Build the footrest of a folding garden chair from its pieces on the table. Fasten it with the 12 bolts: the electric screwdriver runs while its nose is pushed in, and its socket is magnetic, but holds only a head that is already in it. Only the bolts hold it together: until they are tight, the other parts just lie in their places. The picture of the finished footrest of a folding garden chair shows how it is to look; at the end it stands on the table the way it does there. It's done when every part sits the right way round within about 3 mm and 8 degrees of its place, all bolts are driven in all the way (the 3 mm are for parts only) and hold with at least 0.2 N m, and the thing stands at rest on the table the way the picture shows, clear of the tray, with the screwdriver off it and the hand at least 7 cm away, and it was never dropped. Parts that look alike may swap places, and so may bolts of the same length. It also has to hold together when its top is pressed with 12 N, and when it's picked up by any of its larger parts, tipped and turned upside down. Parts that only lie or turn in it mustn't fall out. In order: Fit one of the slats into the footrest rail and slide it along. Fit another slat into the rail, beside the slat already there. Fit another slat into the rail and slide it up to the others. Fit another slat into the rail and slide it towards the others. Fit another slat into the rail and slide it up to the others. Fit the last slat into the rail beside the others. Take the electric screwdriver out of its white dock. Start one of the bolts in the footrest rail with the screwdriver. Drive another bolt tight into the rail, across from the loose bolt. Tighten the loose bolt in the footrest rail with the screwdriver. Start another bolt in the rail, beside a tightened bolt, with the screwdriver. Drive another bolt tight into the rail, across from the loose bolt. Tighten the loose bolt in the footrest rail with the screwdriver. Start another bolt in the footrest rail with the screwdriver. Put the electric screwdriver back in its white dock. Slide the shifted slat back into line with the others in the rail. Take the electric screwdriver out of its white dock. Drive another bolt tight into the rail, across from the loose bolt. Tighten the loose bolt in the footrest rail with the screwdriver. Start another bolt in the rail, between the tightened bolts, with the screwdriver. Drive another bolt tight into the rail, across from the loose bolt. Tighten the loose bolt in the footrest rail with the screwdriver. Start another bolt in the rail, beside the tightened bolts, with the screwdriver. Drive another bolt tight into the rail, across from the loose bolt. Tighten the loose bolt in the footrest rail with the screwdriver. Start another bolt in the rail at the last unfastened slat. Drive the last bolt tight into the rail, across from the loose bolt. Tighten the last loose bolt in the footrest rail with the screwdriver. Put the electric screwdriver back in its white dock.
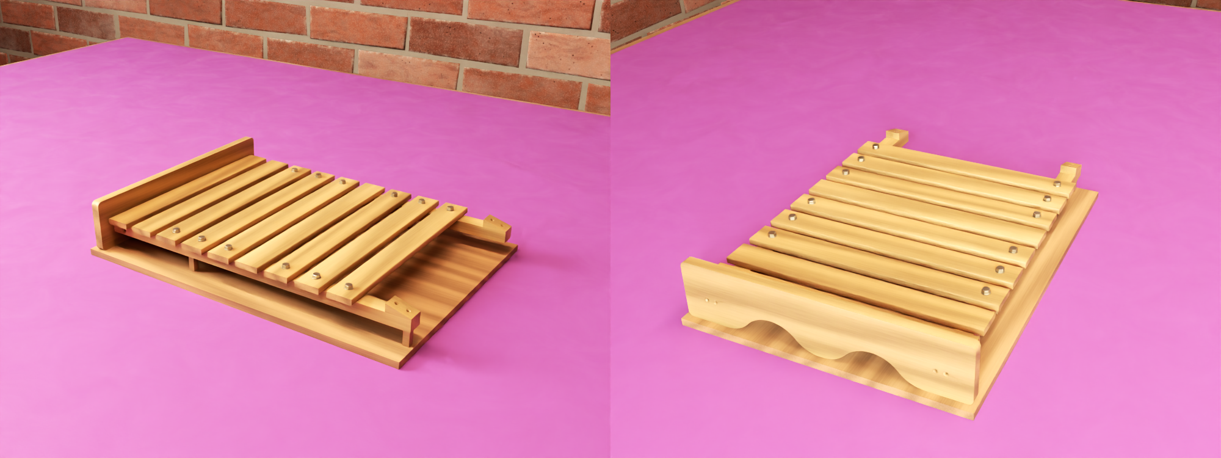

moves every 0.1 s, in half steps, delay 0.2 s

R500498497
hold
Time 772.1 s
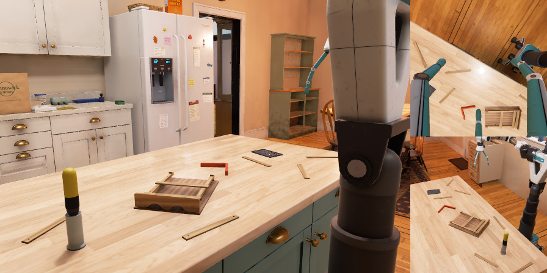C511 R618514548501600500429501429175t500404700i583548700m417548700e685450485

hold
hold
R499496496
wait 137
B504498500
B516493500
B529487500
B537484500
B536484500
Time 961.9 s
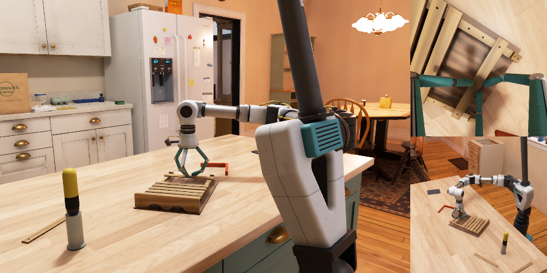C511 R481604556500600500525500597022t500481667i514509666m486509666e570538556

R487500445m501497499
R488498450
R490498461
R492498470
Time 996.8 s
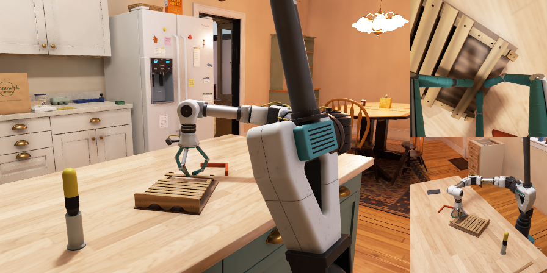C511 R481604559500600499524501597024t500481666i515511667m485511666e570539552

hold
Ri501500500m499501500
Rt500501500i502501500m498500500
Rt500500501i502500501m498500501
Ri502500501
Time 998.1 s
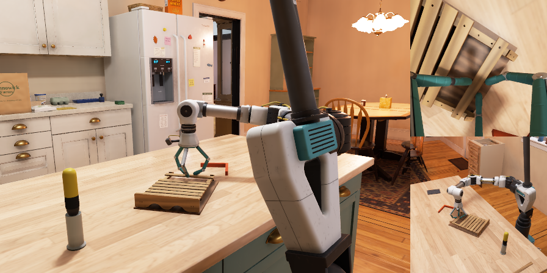C511 R481603559500600499525501597032t500477667i519512668m481511667e570538552

R503490503452500512500m499500500
R504500505444500514500
R504504505438500517500
R503508503438500517500
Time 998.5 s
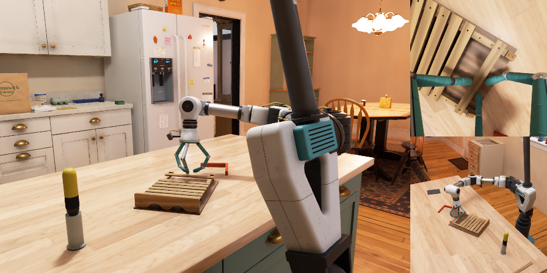C511 R481601558495598479524521595032t500477667i519512668m481511667e571542552

R503510503441500517500
R500510500451500513500
R500512497465500509500
R500514494
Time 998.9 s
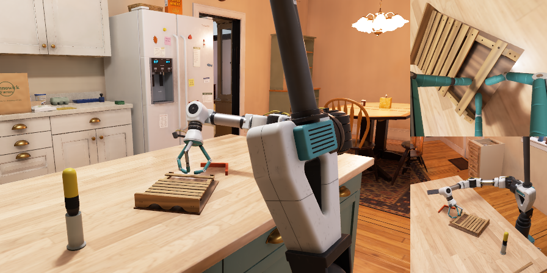C511 R481601556487583446520555581032t500478667i519512668m480511667e568550550

R499518493
R498514489
R497510484500502500500
R496504480t500501500i500499500m501499500
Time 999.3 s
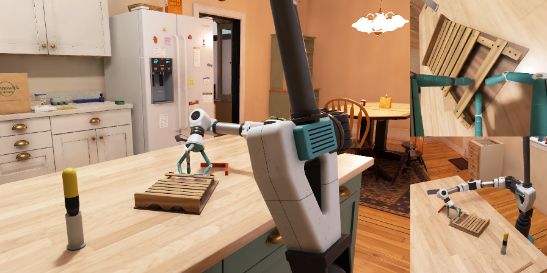C511 R481603556485576437519565574032t500478667i519512668m480511667e566552550

R496498480
R496490483
R498484489t500503498i496498498m503498498
R500482494t500506497i493496497m506497497
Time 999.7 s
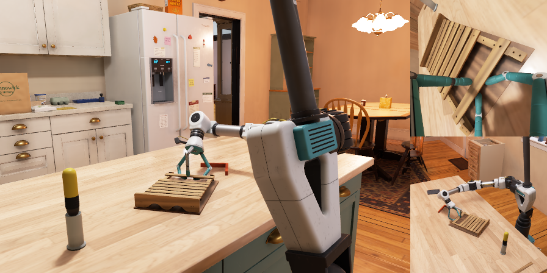C511 R480605553484576437519565574031t500478667i519511668m481511667e567554550

R502480496t500506497i492496496m507496497
R502486499t500504499i495497498
R501492502t500504499i496497499m504498499
R503498503t500504500i496498500m504498500
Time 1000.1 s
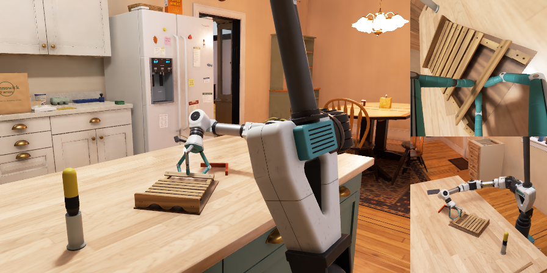C511 R480603552484576437519565574018t500484665i513507665m487508664e568553550

Rt500504500i496498500m504498500
Rt500504500i497498500m504498500
Rt500504499i497498499m503498499
Rt500504499i496497499m503498499
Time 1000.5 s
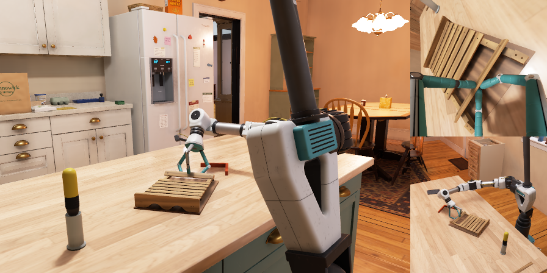C511 R480602553484576437519565574006t500489664i507505664m492505664e568553550

Rt500504499m503497499
Rt500505499
R500494497i497497499m503497499
R500488497503500500500
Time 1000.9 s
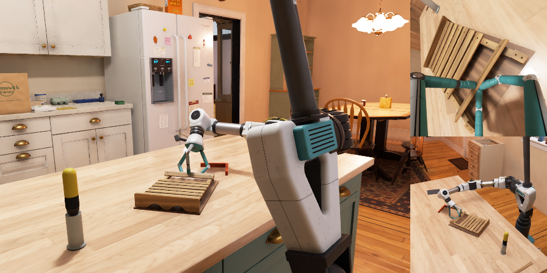C511 R480602553484576437519565574003t500490665i505504665m494504665e568553550

R502484499511500498500
R502480499526500493500
R502482499542500490500
R500484500554500486500
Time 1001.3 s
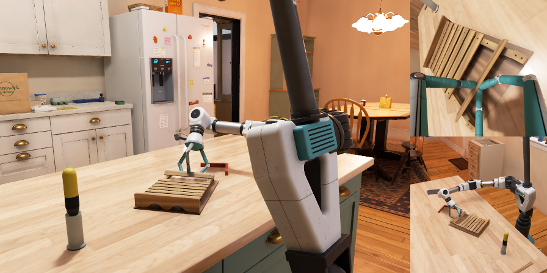C511 R480601553485580442520560577003t500490666i505504665m494505665e569551550

R500488500562500483500e512446508
R500490500565500484500
R501490502568500484500
R503492500567500482500
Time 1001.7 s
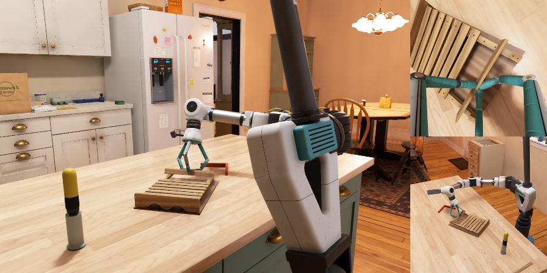C511 R481600556492594467524534591003t500490666i505504665m494505665e571545551

R502494499567500482500
R500496497567500482500
R500498500565500484500
R500498500561498485500
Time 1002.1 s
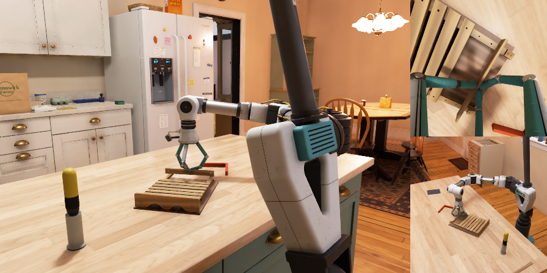C511 R482600559503599510525490596003t500490666i505504665m494505665e569535552

R500500500552500487500
R500502500539500490500
R500504500525500495500
R502508499
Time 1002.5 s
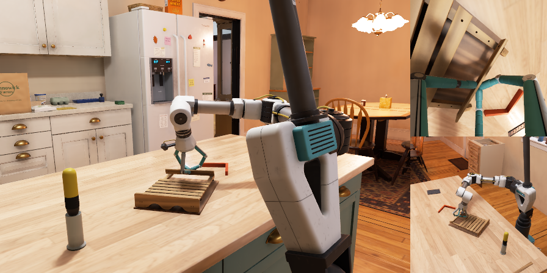C511 R482600562510591540523459588003t500490666i505504665m494505665e562531550

R502508499t500503499i498498499m502498499
R500506494t500501500i499500500m501500500
R499502493t500499500i501500500m499500500
R498502491t500498500i502501500m498501500
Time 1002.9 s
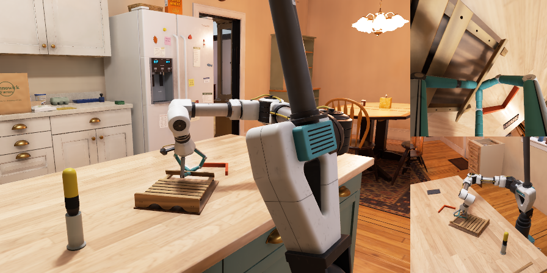C511 R483601562511589545522454586004t500490666i505505666m494505665e561531550

R498500489t500500499i501500500m499500500
R497498487t500500499i501500500m499500500
R498494486t500496500i504502500m496502500
R497490487t500489501i512505501m490505501
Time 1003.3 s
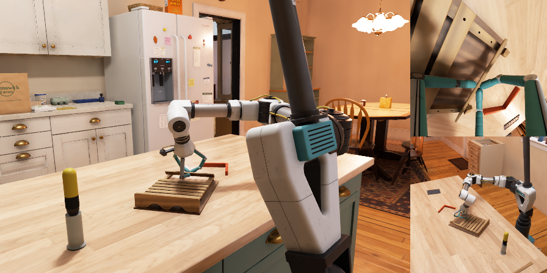C511 R482601561511589545522454586007t500489666i507506666m493506665e560531550

R499488490497500500500t500494501i507503501m495502501
R500488494490500503500t500495501i507503501m494503501
R502490499478500505500t500497501i504502501m495502501
R503492503461500510500
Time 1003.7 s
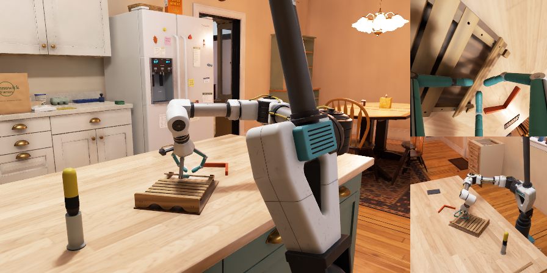C511 R482600559511590543522456587025t500480667i516510667m485509666e560531550

R502494506449500512500t500498501i503501501m496502501
R502494509445500516500t500499500i502501500
R502494509449500515500t500499500
R500494506459500511500
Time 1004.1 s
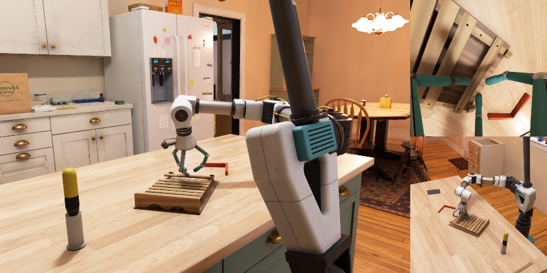C511 R482600559505598519524480595034t500477668i520512668m479512668e567534551

R498496504472500508500
hold
hold
hold
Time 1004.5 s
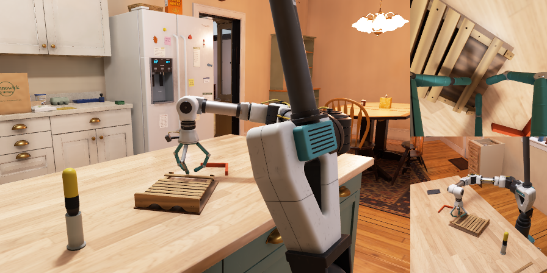C511 R481600559500600501525499597035t500476668i521512667m479512668e570536552

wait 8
R500496497
hold
hold
hold
hold
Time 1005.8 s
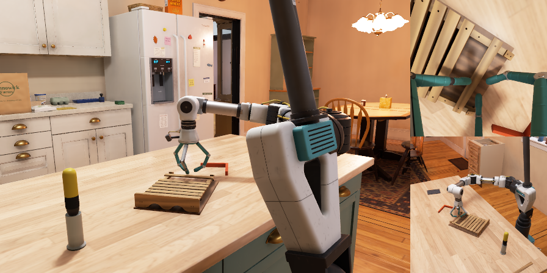C511 R481600558500600499525501597035t500476668i521512667m479512668e570537552

R499500496
R499508493
R498514491499498498500
R499516493
R499512493
R500510494
R500506494
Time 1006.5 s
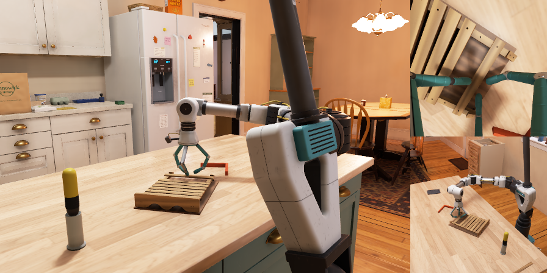C511 R481603558500600499524501597035t500476668i521512667m479512668e570538552

hold
R500500497
hold
hold
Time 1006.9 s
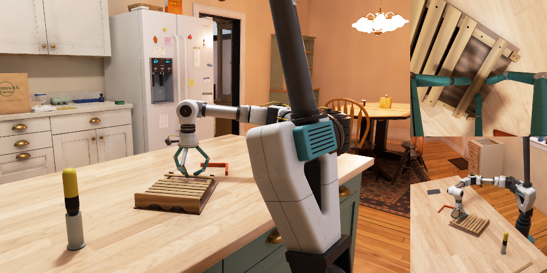C511 R481604557500600499524501597035t500476668i521512667m479512668e570539552

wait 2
Rt500505500i496498500m504497500
hold
Rt500505500i496498500m504497500
Rt500504500i496497500m504498500
Rt500502499i498498499m503498499
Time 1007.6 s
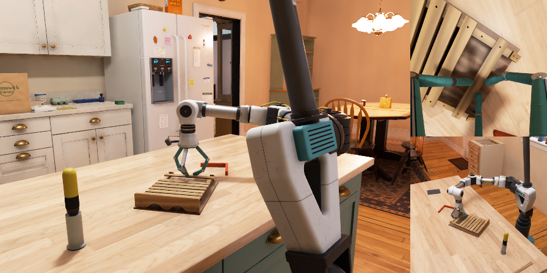C511 R481604557500600499524501597026t500481667i517510667m483510668e570539552

Rt500504498i496497498m504497498
hold
Rt500505498
hold
Ri499497499
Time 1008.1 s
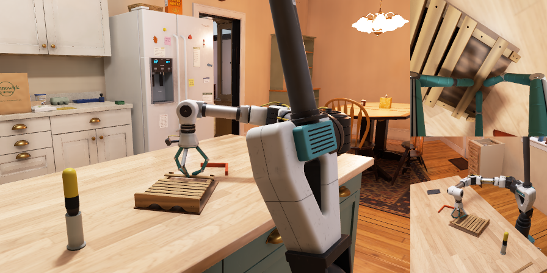C511 R481604557500600499524501597022t500482667i514510667m486510667e570539552

Ri500496499m501496499
hold
hold
Rm500496499
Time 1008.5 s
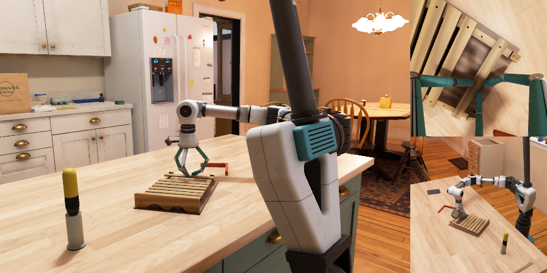C511 R481604557500600499524501597021t500482667i513510666m486509667e570539552

hold
hold
R497498484
R494498468i501496500
R491498455
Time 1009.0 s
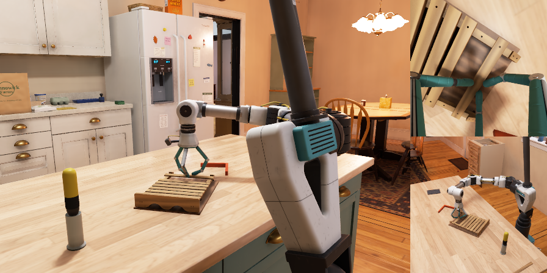C511 R481604557500600499524501597021t500482668i513509666m486509667e570539552

R491498452m499496500
R492498460i498498499m502498499
R494498468
R497498481
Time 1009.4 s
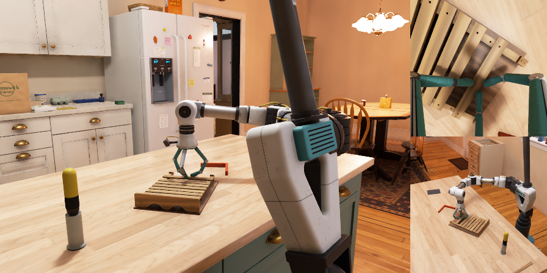C511 R480604551500600499524501597022t500482668i514509667m486509667e568539552

Rm502497498
R500498494501500502500
hold
Ri499497499m501497499
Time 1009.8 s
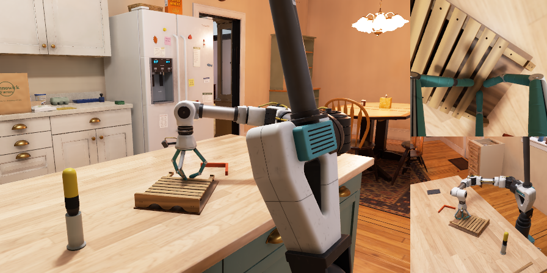C511 R479604548500600499524501597021t500482667i513510667m487510666e568539551

hold
hold
Rm500497500
hold
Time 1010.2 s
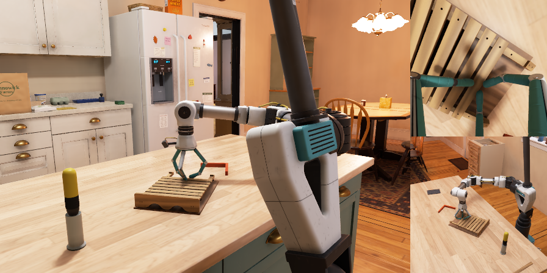C511 R479604548500600499524501597020t500482667i513510666m488510666e568539551

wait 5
Rt500502499i500498500m500499500
Rt500501500i499500500m501500500
Rt500499500i501500500m499500500
hold
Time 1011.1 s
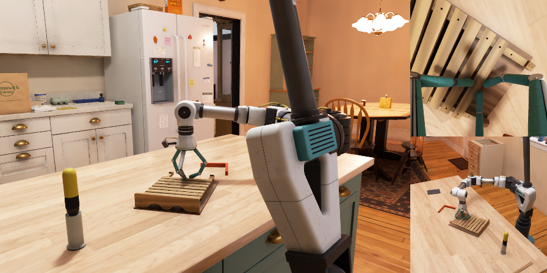C511 R479604548500600499524501597020t500482667i513510667m488510666e568539551

Ri501500500m499500500
R500496497
R500492497t500498500i501501500m499501500
R500490497
R500486497t500498500i503501500m497502500
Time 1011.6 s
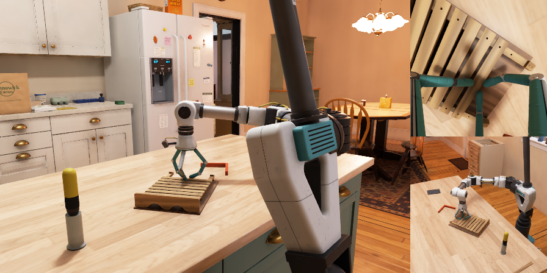C511 R479604548500600499524501597021t500482667i513510667m487510666e568539551

R500482497i503501500m497501500
R500476497t500498500i504501501m495501501
R499472496
R499476496i502500501
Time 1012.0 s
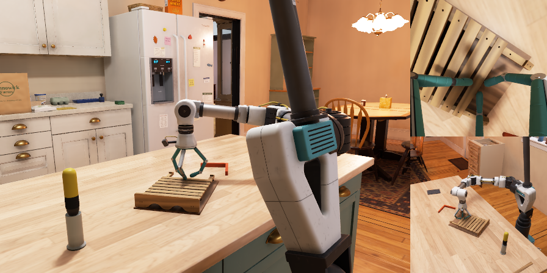C511 R479602548500600499524501597027t500479667i516511667m484511666e568538552

R500484497
R500492497
Ri501500500
hold
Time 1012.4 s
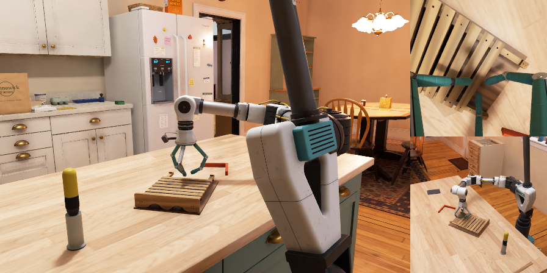C511 R479599548500600499524501597032t500478667i519511668m481512667e568537552

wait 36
R500496497
R500490497
R500482497
R500472497e497484500
R500466497
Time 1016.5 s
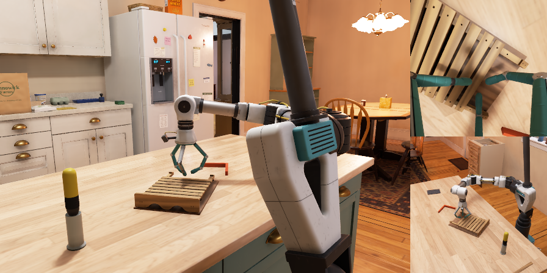C511 R479598548500600499524501597032t500478667i520511668m481512667e568536552

R502460499
R502458499
R502468499
hold
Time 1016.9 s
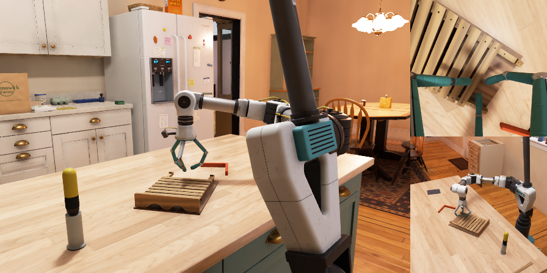C511 R479593548500600499524501597032t500478667i520511668m481512667e567533551

hold
hold
hold
hold
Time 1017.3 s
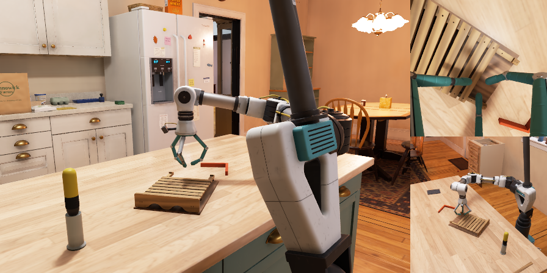C511 R479590548500600499524501597032t500478667i520511668m481512667e567532551

hold
B498506500
B495517500
B491530499
R490492485 B488542499
B485551500
